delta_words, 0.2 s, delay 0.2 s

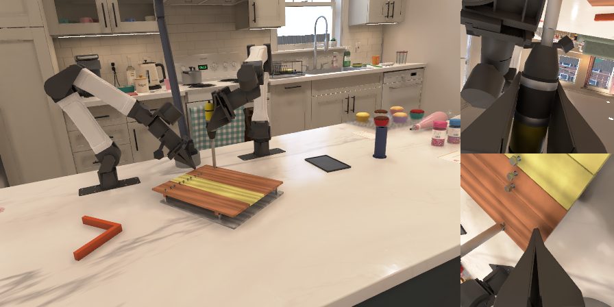R -149 359 1013, 65 76 -1, -76 65 1, 0. L -82 231 1020, -91 38 -16, 17 0 -99, 32. Camera 412, -2 30 95, 100 7 0

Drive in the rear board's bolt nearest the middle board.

R right 0 tipaway 0 L left 2 down 2 near 2 tipaway 1 close 10
